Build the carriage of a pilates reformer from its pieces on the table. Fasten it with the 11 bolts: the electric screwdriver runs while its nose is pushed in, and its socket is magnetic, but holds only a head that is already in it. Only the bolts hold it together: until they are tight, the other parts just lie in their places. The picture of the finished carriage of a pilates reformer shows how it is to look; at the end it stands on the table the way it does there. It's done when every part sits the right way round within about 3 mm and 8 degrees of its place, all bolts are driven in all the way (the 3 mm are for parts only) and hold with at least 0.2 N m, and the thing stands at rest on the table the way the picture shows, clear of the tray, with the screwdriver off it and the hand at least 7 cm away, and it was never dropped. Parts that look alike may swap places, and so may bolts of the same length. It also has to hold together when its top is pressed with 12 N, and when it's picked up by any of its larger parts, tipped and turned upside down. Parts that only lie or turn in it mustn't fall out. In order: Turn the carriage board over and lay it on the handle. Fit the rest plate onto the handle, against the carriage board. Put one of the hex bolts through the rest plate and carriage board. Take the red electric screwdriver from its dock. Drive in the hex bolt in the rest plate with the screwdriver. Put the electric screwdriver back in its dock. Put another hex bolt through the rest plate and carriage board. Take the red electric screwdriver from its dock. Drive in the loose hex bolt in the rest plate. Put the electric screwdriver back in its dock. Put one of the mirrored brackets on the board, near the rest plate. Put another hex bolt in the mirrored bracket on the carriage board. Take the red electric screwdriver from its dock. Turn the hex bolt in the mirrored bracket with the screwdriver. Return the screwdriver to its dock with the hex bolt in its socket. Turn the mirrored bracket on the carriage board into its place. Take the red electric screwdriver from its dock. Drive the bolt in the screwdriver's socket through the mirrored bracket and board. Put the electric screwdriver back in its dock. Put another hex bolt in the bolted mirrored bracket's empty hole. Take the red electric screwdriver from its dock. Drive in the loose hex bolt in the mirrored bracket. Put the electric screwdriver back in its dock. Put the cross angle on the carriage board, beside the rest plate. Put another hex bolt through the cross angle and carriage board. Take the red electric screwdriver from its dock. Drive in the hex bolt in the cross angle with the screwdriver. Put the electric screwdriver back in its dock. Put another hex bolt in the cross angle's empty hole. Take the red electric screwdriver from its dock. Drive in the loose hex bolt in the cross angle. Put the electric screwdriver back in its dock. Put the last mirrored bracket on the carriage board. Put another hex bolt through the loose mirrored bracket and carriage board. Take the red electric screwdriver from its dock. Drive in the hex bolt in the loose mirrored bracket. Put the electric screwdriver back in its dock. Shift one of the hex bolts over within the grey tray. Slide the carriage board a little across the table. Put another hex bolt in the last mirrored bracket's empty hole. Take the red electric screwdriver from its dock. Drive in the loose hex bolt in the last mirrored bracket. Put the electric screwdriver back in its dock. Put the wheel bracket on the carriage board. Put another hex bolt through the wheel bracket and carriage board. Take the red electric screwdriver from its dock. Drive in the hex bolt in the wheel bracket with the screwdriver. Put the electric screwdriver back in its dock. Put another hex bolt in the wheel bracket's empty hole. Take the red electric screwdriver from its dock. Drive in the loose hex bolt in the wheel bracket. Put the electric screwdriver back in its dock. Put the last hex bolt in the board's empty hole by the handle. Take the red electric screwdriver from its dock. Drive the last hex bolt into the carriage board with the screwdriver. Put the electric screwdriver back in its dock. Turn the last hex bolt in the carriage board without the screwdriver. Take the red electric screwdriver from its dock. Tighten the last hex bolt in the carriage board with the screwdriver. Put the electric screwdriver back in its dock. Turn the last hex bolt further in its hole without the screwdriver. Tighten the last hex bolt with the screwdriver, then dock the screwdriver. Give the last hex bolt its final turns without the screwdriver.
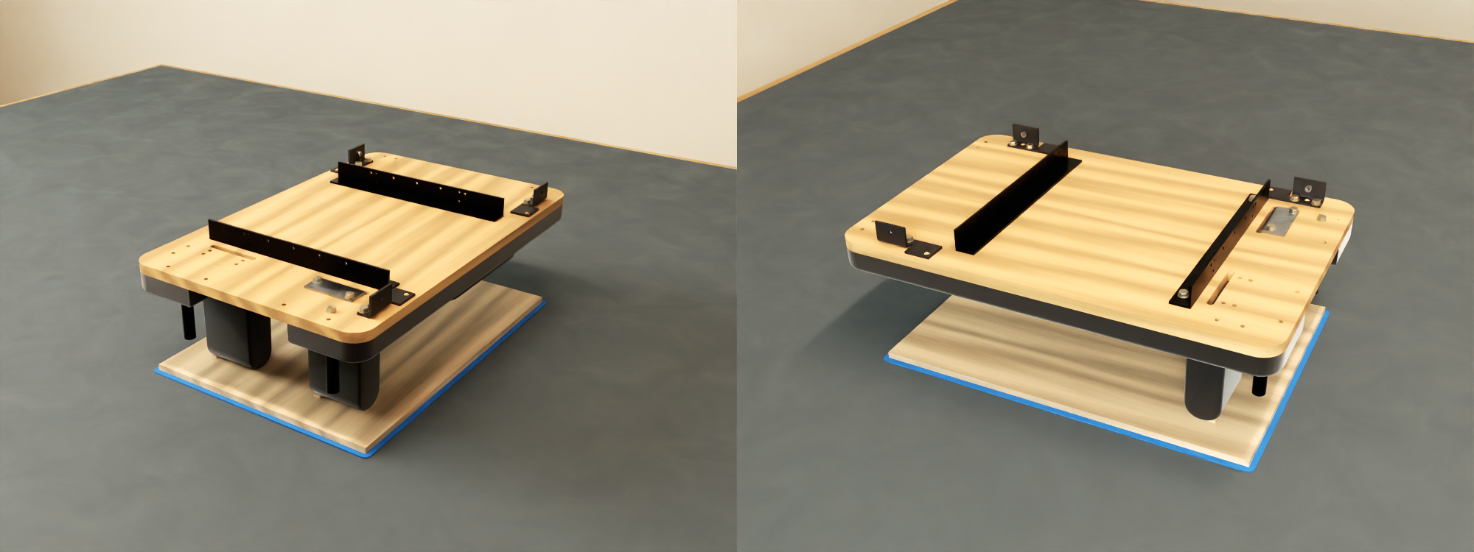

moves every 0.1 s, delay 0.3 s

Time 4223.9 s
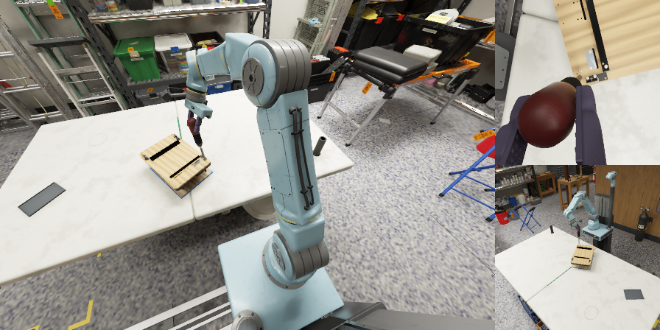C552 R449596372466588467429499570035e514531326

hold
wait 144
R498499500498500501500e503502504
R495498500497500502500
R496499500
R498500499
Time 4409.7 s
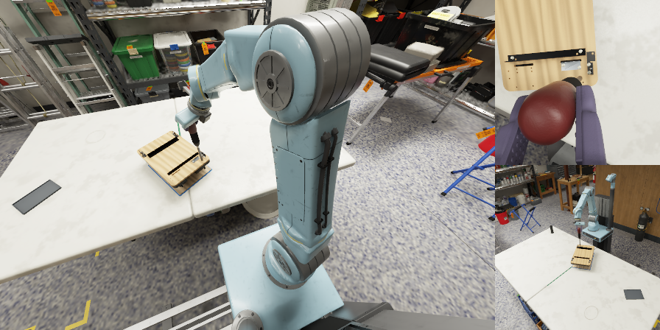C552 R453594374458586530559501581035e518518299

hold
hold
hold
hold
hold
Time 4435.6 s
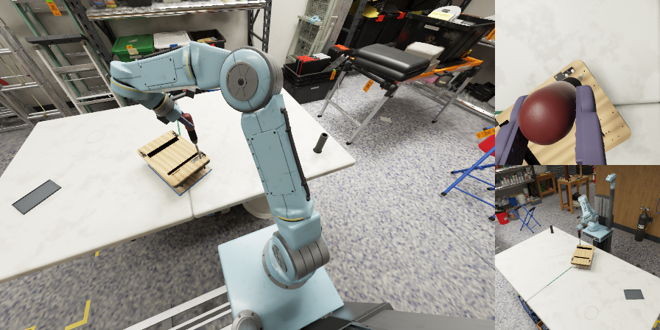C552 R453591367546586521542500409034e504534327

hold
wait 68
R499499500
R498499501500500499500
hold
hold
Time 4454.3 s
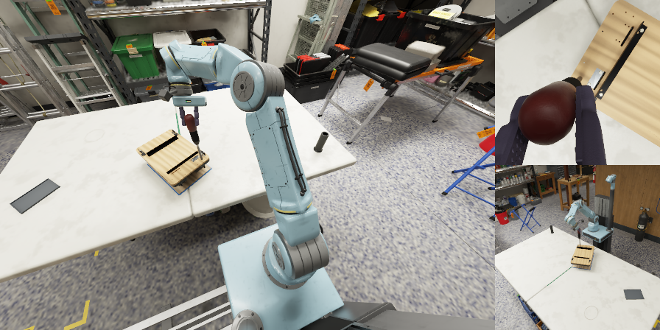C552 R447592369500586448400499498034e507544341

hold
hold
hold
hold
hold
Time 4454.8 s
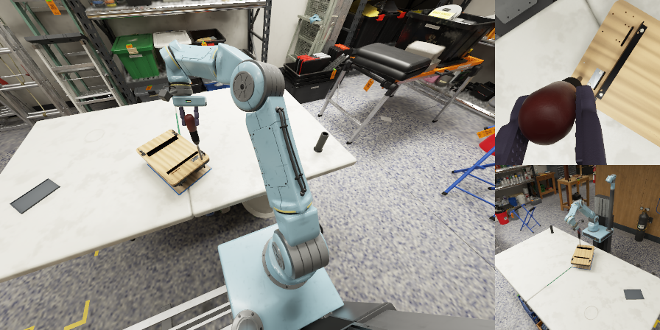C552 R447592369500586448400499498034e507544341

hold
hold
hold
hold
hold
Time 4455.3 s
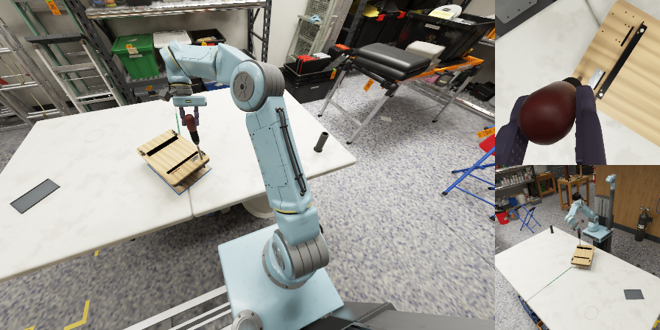C552 R447592369500586448400499498034e507544341

hold
hold
hold
hold
hold
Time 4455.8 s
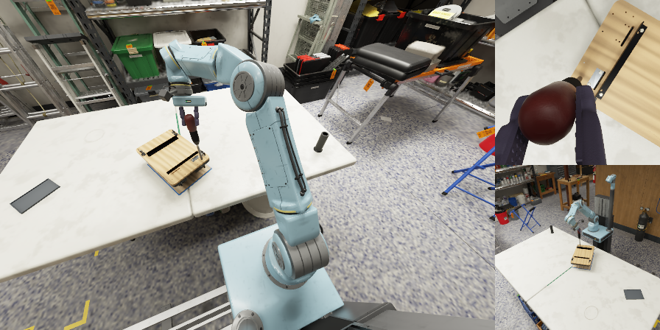C552 R447592369500586448400499498034e507544341

hold
hold
hold
hold
hold
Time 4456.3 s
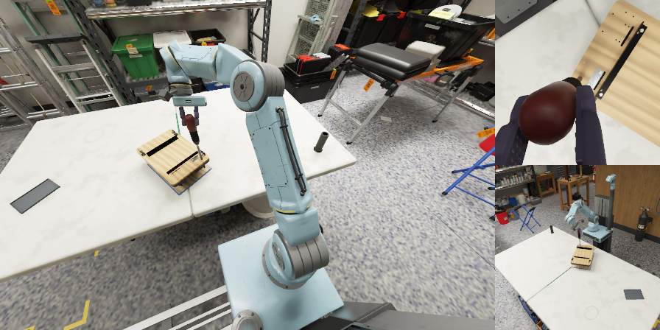C552 R447592369500586448400499498034e507544341

hold
hold
hold
hold
hold
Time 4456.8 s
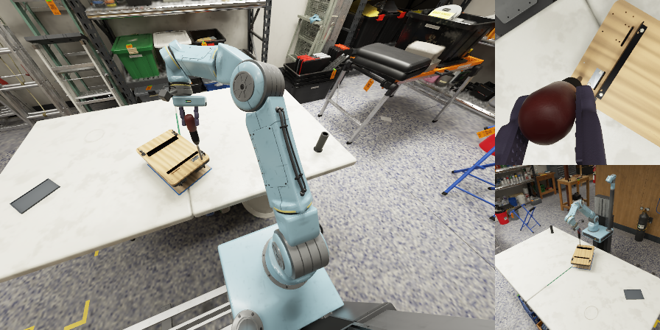C552 R447592369500586448400499498034e507544341

R500500500500504500500
R500500501500510500500
R500500502500514500500
R500500502500516500500e511494498
R499501502500516500500
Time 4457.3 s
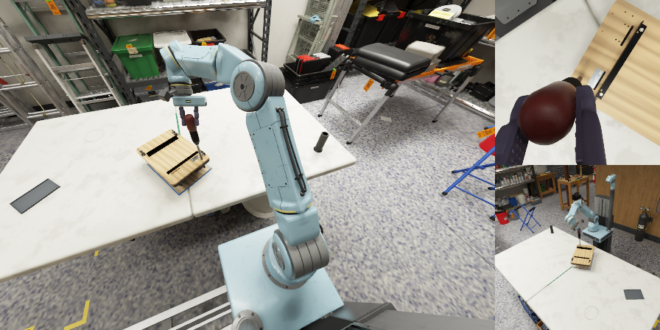C552 R447592369499586448400499501034e508543340

R500500502500516500500
R500500502500516500500
R500500502500516500500
R500500502500516500500
R500500502500515500500
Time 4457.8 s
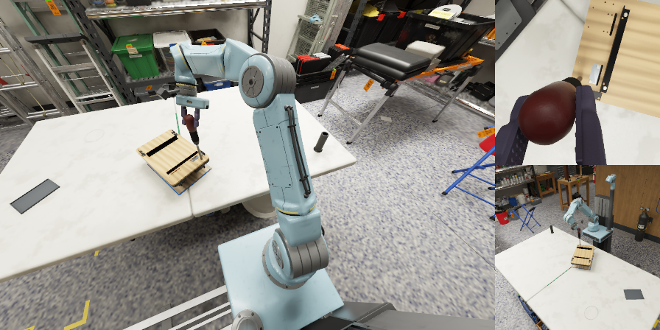C552 R447592370484586451405499530034e513540338

R501500502500516500500
R501500502500516500500
R501500502500516500500
R501500502500515500500
R501500501500515500500
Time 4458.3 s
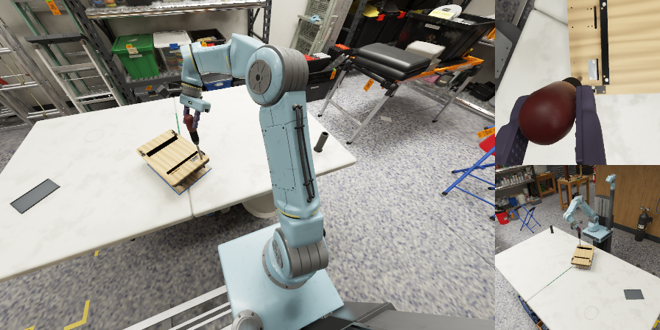C552 R447592371470586458418499557034e516535333

R501500501500516500500
R500500502500512500500
R500500501500506501500
hold
R500500500500500501500
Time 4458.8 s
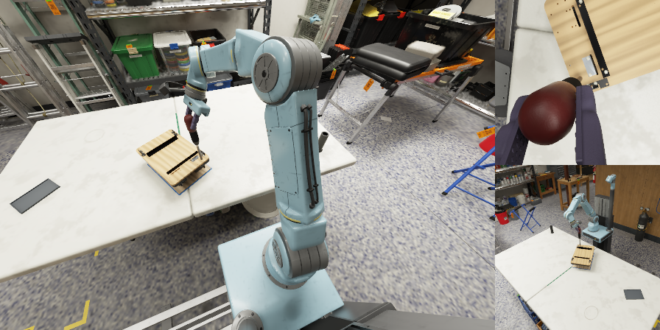C552 R448592372458586469439499579034e519530326

hold
hold
hold
hold
hold
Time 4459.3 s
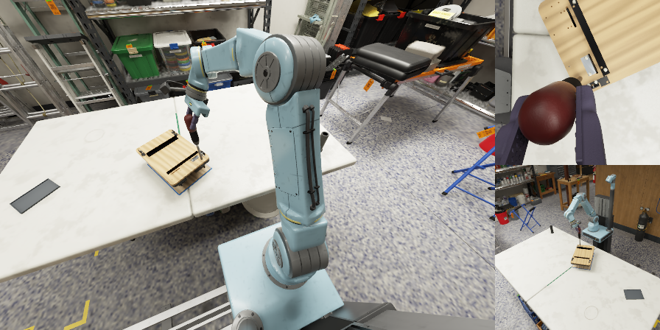C552 R448592372457585471443499582034e519529325

hold
hold
hold
hold
hold
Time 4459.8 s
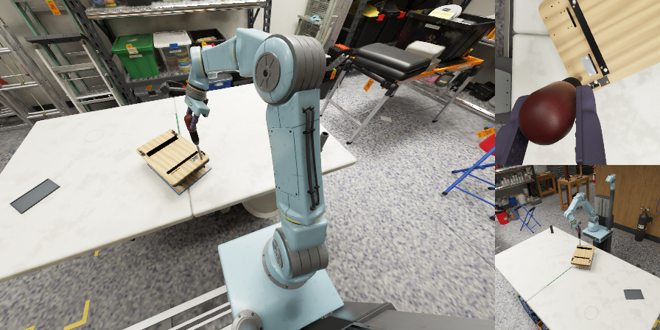C552 R448592372457585471443499582034e519529325

hold
hold
hold
hold
hold
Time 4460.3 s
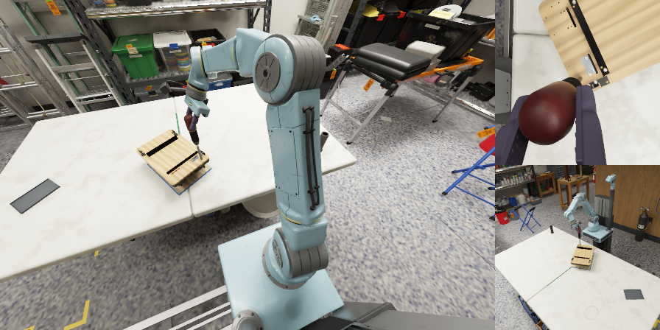C552 R448592372457585471443499582034e519529325

hold
hold
hold
hold
hold
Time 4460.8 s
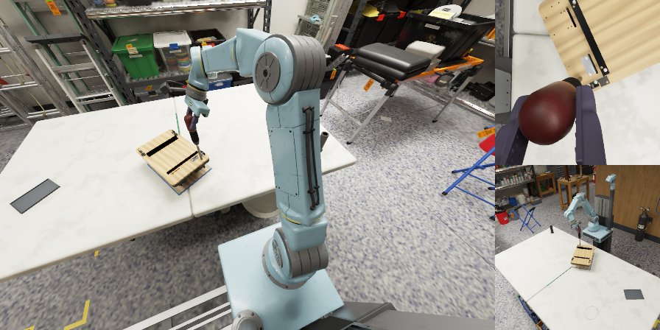C552 R448592372457585471443499582034e519529325

hold
hold
hold
hold
hold
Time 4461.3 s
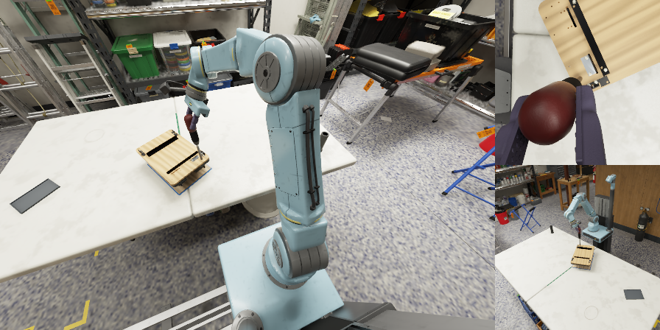C552 R448592372457585471443499582034e519529325

hold
hold
hold
hold
hold
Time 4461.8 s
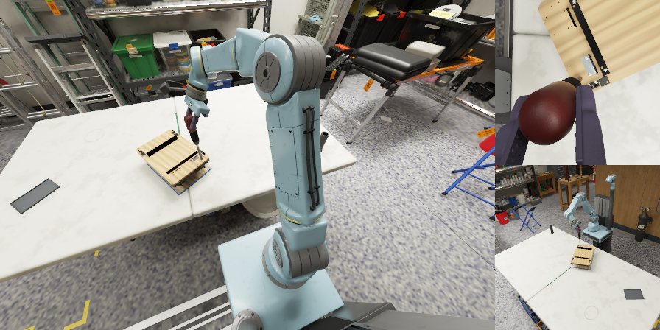C552 R448592372457585471443499582034e519529325

hold
R499500500500501500500
R500500501500507500500
R502500501500513501500
R502500501500516501500
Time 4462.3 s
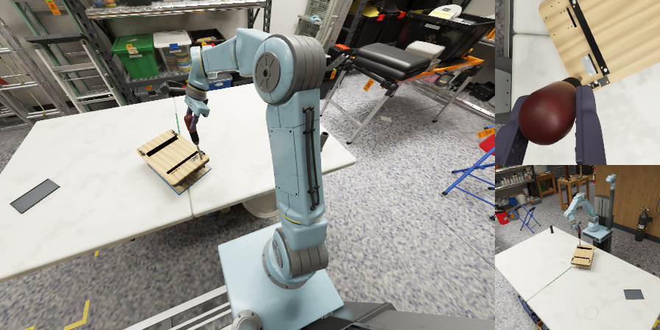C552 R448592372457585471443499582034e519529325

R502500502500516500500
R501500502500516500500
R502499501500516501500
R502500501500515500500
R502500501500515500500
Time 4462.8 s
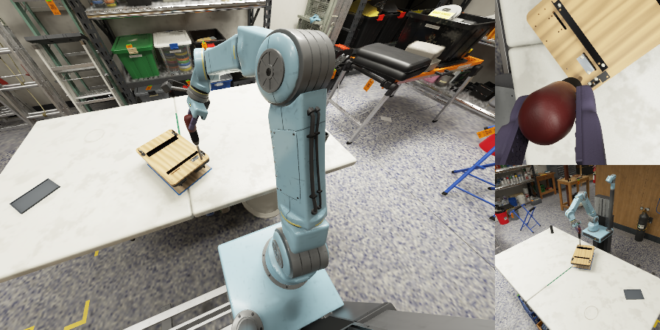C552 R449592373452585481463499593034e520526320

R502500501500516500500
R502500500501515500500
R502500500501515500500
R503499501500515500500
R503499501500516500500
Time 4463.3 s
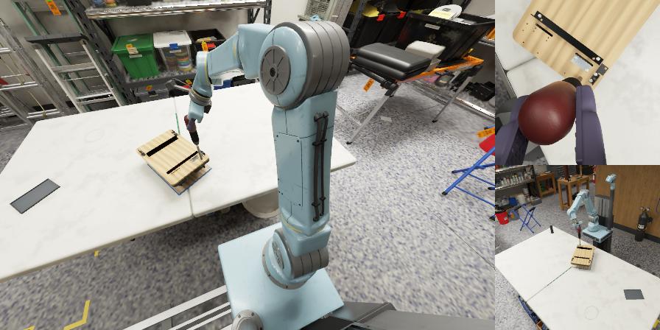C552 R450592374448585497492499600034e520522312

R502499500500516500500
R502499499501515500500
R501499499501514500500
R501499500500509501500
hold
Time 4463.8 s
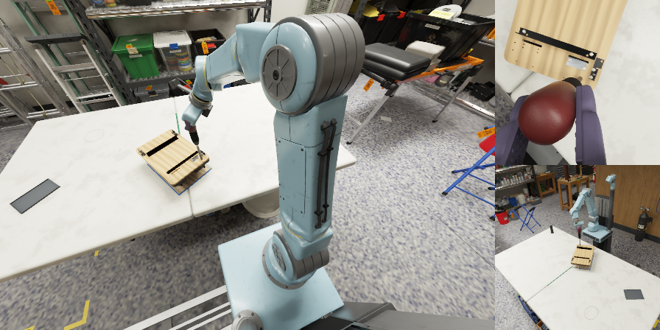C552 R451592374449585512522499598034e520520305

hold
hold
hold
hold
hold
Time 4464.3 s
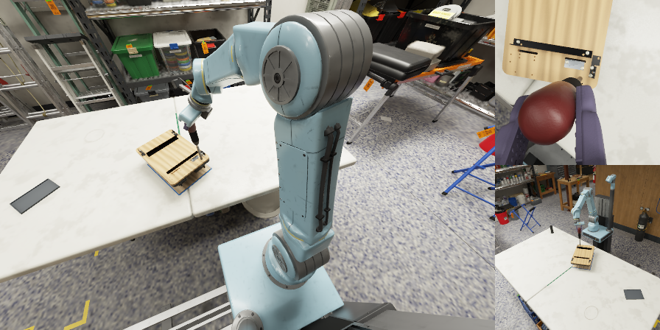C552 R452592374451585519535499594034e520519302

hold
hold
hold
hold
hold
